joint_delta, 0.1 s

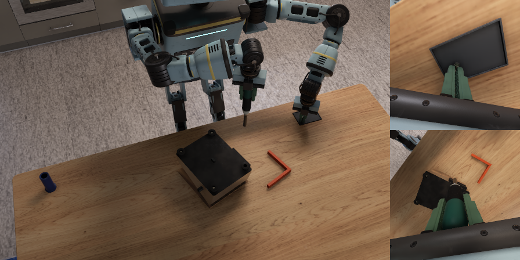R joints 123 3 -81 76 103 -103 107, 459 47 1168, 0 1 -100, 51 86 1, 33. L joints 106 70 -132 112 -110 51 -166, 346 398 775, 0 0 -100, 59 81 0, 3. Torso joints 471. Base. Camera 1402 -428 2300, -59 17 -79, 31 95 -2

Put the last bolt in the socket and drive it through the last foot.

R501500501499501499500467 L500500500500500500500497
